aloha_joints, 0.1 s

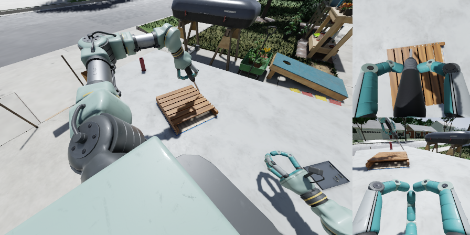R joints 27 39 -44 104 -79 36 -133, 499 -39 867, 34 93 -14, 79 -36 -50, 9, tips 0 -13 133, 11 6 133, -11 6 133. L joints 114 77 -112 95 -103 71 -83, 534 482 980, 48 -16 -86, 12 -96 25, 27, tips 0 21 132, 19 -14 133, -18 -10 132. Torso joints 323. Base. Head 50 50. Camera 74 61 1352, 41 49 -77, 77 -64 0
[1.989, 1.352, -1.957, 1.656, -1.806, 1.238, -1.445, 0.19, 0.000, 0.021, 0.132, 0.019, -0.014, 0.133, -0.018, -0.010, 0.132, 0.477, 0.684, -0.765, 1.807, -1.379, 0.625, -2.326, 0.07, 0.000, -0.013, 0.133, 0.011, 0.006, 0.133, -0.011, 0.006, 0.133, 0.323, 0.000, 0.000, 0.000, 0.874, 0.881]

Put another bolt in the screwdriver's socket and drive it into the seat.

[1.966, 1.355, -1.959, 1.655, -1.807, 1.207, -1.439, 0.09, 0.001, 0.006, 0.123, -0.001, 0.001, 0.117, -0.002, -0.002, 0.122, 0.476, 0.684, -0.764, 1.807, -1.378, 0.625, -2.327, 0.07, 0.000, -0.012, 0.133, 0.011, 0.006, 0.133, -0.011, 0.006, 0.133, 0.323, 0.000, 0.000, 0.000, 0.872, 0.881]
